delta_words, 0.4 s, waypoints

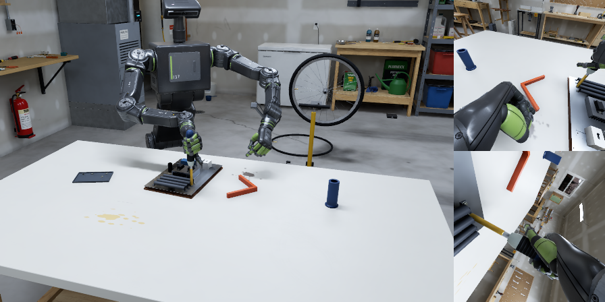R -162 549 1376, -45 25 -85, 89 4 -46, 0, tips 65 97 78, 21 30 71, 5 29 61, -11 28 56, -27 37 70. L 93 619 1561, -63 77 -9, -26 -10 96, 0, tips 21 -44 80, 17 -47 124, 6 -44 74, -10 -40 66, -22 -38 60. Base. Camera 1476, 0 36 93, 100 0 0

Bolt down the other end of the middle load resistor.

R left 1 down 2 near 1 tipaway 0 open 1t499499502i500500497m500502498r500501497l500501498 L right 0t500500500i500500500m500500501r500500500l500500500 B500500500
